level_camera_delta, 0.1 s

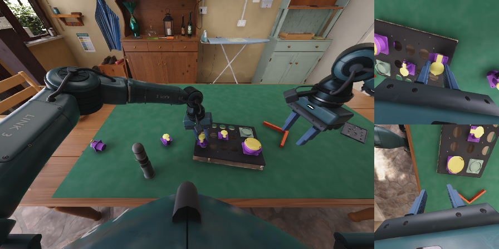R 332 291 258, 0 100 -1, -18 1 98, 50. L 68 433 368, 25 97 -4, -95 25 16, 31. Base. Head 0 44. Camera 533, 0 70 72, 100 0 0

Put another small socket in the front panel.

R500500500 L499504501500500500469 B500500500
